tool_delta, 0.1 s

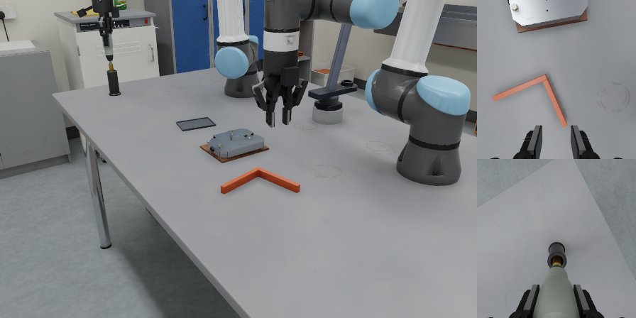R -503 282 1635, -1 100 1, -6 -1 100, 37. L 90 326 903, 0 100 0, 92 0 40, 31. Camera 498, 0 44 90, 100 1 0

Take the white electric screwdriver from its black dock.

R500500456500500500490 L500500500500500500501
